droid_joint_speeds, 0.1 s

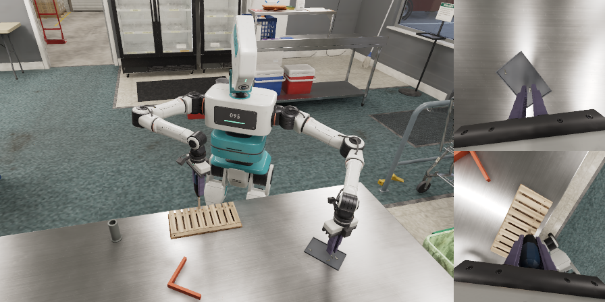R joints 97 29 -95 107 -84 87 118, 413 -83 154, 0 0 -100, -64 -77 -1, 30. L joints 71 70 -82 77 -94 79 -133, 463 512 38, 1 0 -100, -64 76 -1, 13. Torso joints 330. Base. Camera 1360 302 1035, -80 -22 -55, -28 96 3

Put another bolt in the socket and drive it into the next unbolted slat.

[0.00, 0.00, 0.00, 0.00, 0.00, 0.00, 0.00, 1.00, -0.02, -0.01, -0.01, -0.02, 0.00, -0.03, -0.01, 0.90, 0.000, 0.000, 0.000, 0.00]
